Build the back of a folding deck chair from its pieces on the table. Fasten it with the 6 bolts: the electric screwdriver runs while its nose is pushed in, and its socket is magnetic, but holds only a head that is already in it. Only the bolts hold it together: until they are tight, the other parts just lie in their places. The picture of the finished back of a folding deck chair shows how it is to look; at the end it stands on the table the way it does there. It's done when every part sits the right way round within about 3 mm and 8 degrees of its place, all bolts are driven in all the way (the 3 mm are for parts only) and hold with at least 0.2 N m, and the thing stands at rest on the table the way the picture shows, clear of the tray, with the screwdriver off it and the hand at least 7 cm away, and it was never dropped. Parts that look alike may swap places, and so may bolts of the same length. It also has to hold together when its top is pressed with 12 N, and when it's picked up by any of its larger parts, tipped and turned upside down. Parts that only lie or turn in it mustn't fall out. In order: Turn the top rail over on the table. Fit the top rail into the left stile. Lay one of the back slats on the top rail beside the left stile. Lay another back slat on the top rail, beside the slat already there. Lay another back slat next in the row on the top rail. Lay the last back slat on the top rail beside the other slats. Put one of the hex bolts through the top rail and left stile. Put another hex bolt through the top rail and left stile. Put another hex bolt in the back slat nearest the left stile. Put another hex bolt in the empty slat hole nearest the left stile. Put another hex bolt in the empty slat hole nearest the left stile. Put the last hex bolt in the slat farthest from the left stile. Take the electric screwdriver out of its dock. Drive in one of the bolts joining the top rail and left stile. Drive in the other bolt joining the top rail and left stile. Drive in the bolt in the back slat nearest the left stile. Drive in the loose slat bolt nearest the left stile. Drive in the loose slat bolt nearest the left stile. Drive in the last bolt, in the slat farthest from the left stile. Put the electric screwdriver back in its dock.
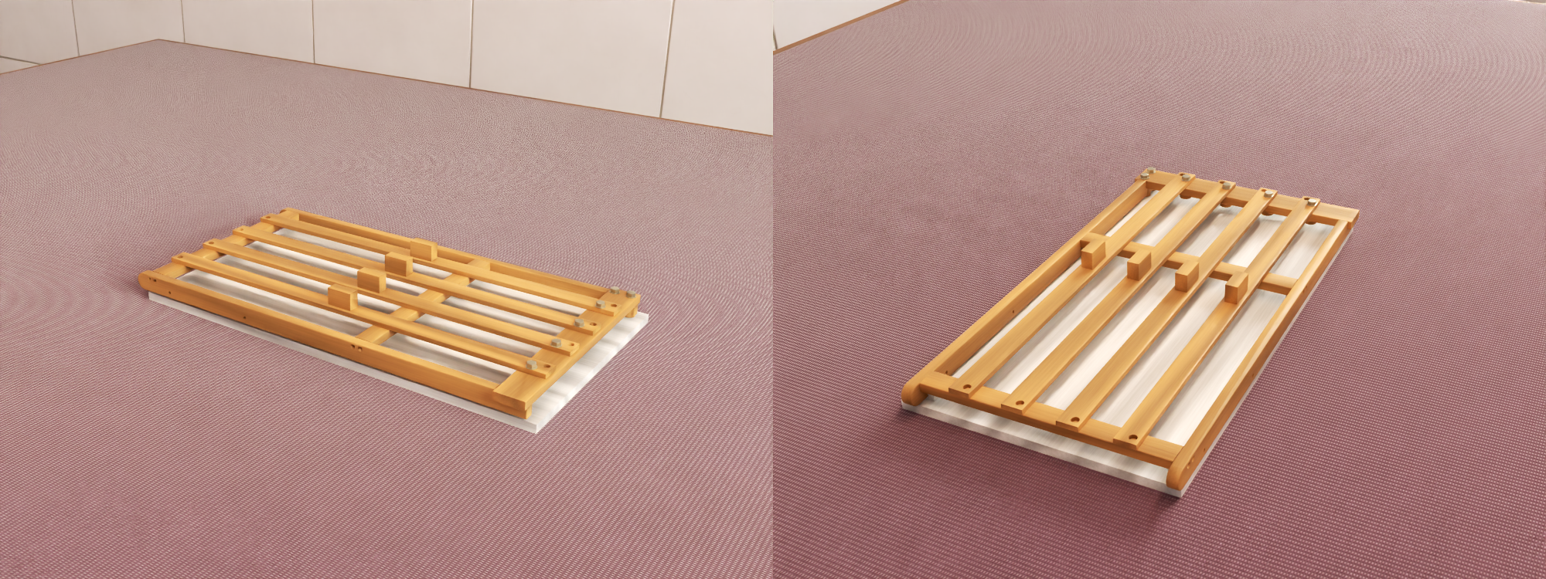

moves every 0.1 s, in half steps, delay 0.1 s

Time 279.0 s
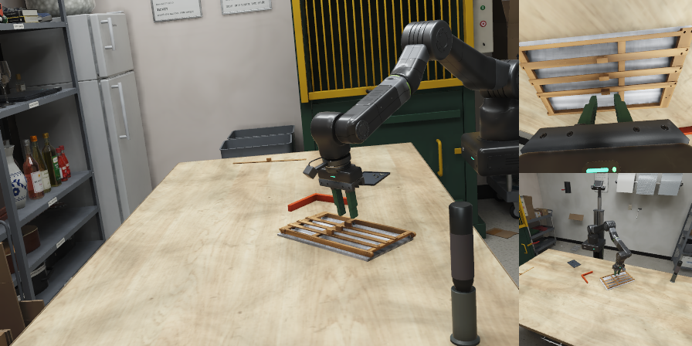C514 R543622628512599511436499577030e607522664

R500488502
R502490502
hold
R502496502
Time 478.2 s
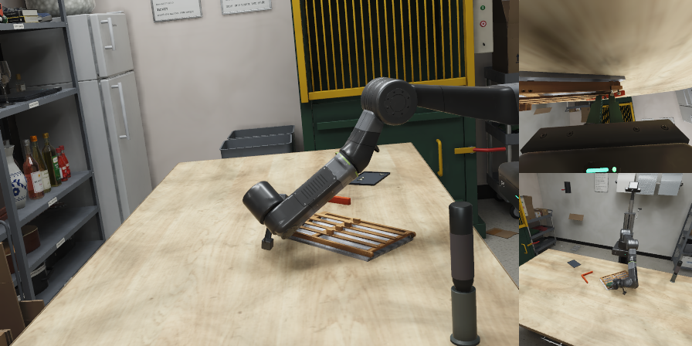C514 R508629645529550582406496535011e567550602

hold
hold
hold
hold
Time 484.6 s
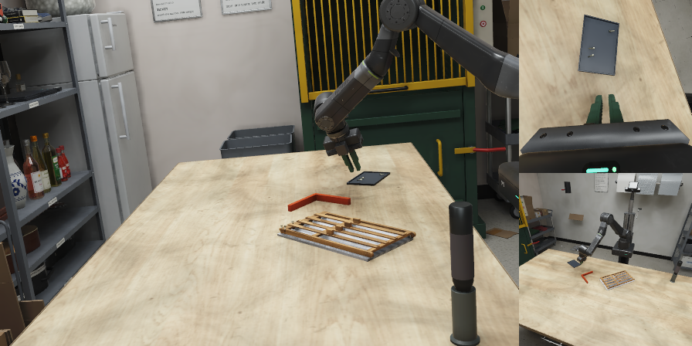C514 R564620728534591525589478460011e593503668

R522498534505536510500
R526498533503536508500
R526498533503536508500
R526500533505536508500
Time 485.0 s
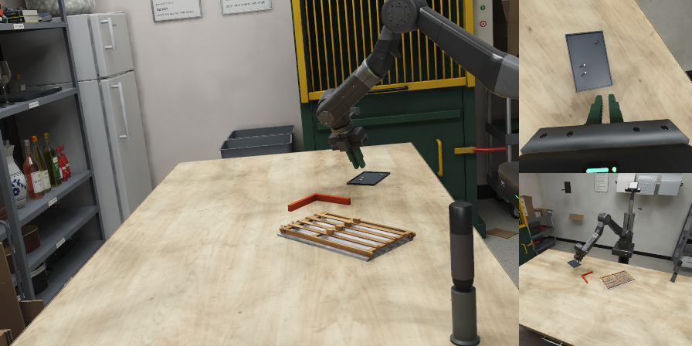C514 R570621737534593517573485434011e597505676

R525500531505536506500
R526498533504536504500
R524496536505536506500
R526498533505538506500
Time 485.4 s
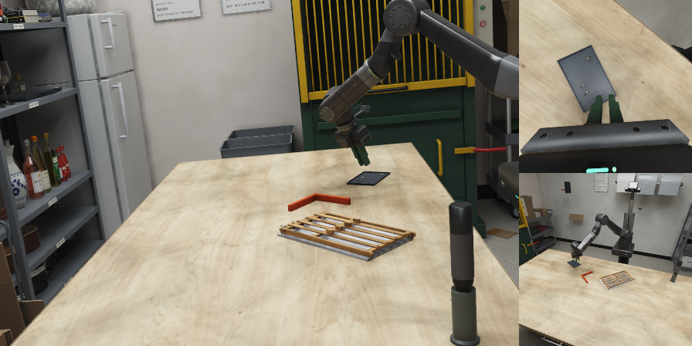C514 R575621745534594510552490415011e600508683

R527500531504538504500
R527498531504536502500
R526498533506536501500
R525498531504538502500
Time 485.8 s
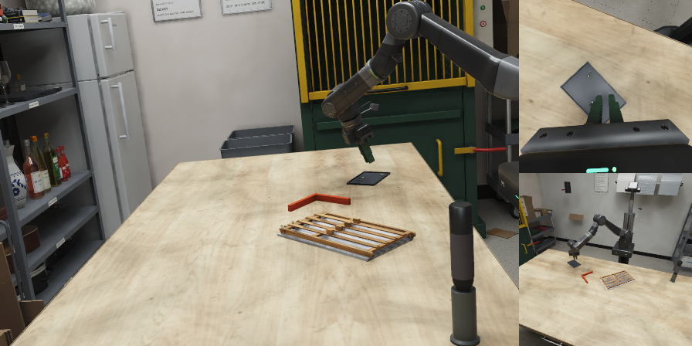C514 R580621752534594504529494405011e603510688

R525498531504538502500
R524498534506536501500
R525504531504536500500
R523520528504534498500
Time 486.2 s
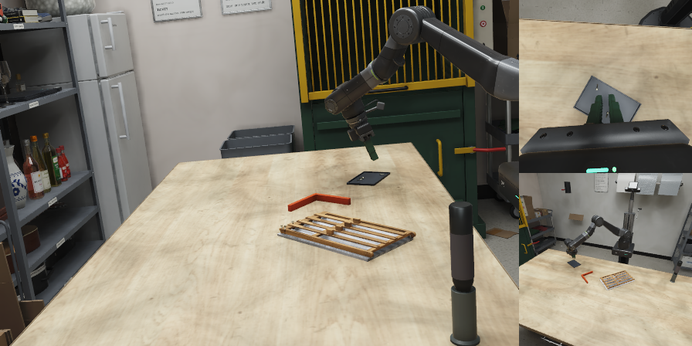C514 R586621760534594496497497400011e606515696

R519532526504530498500
R512532515502520500500
R506526503
R502516498
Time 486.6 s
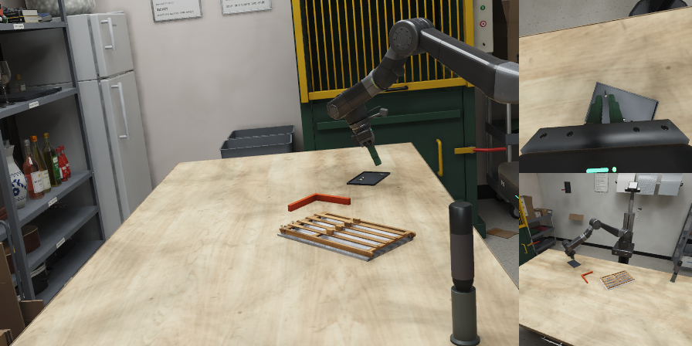C514 R588628764534594493482499402011e607523700

R502510500
hold
hold
hold
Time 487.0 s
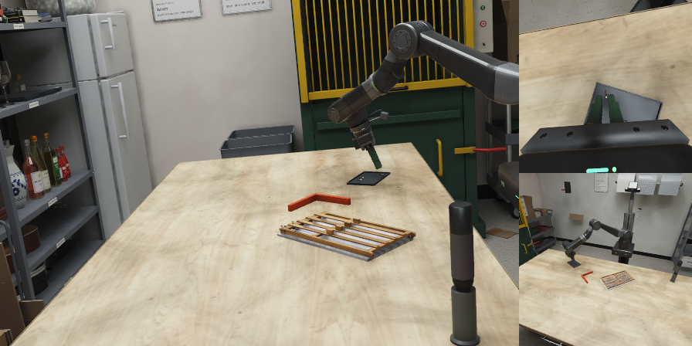C514 R588630764534594493482499402011e606524701

hold
R500498498
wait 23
R502500498
R504508498502498500500
R506518497502494500500
R506524497500494500500
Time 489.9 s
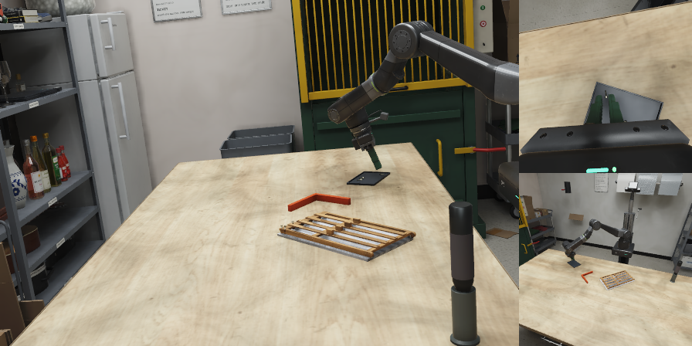C514 R588631764534594494483499401011e606524701

R506522497500494500500
R506516497
R504508498
hold
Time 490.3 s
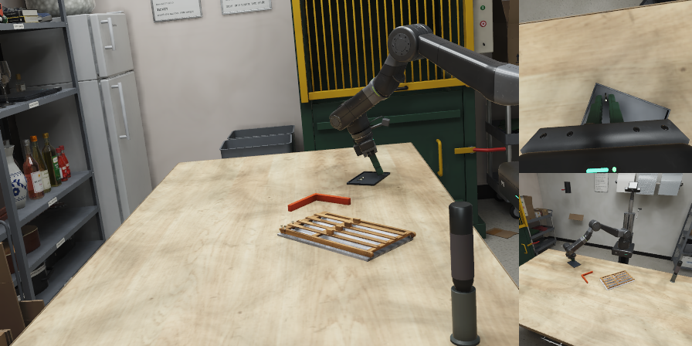C514 R589636764534594495487499401011e606526701

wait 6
R502502500500500500497
hold
hold
hold
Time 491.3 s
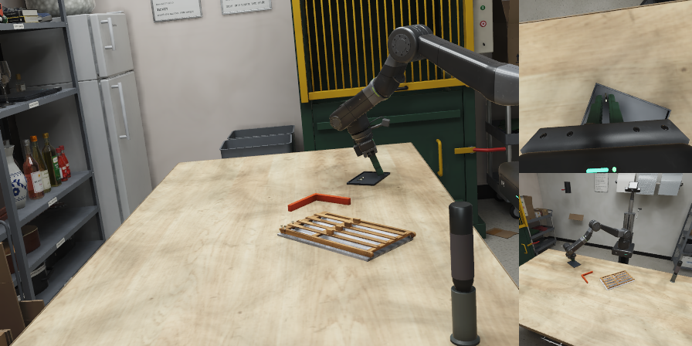C514 R589636764534594495487499401007e606527701

R502502498500500502497
hold
hold
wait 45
R502492496
